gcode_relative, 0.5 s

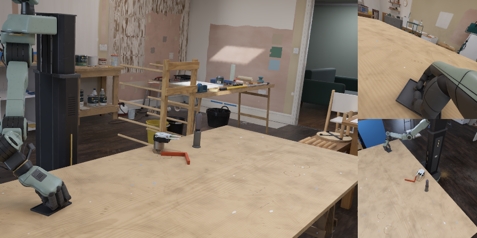R 296 634 3, -33 -8 -94, -32 95 4, 0, tips 22 43 129, 24 70 131, 8 52 89, -13 48 80. Base. Camera 1006 1718 615, -76 -61 -22, -64 77 7

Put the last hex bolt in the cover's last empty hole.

G91 G1 X0.2 Y0.3 Z-4.1 A0.0 B0.0 C0.0 S0.4
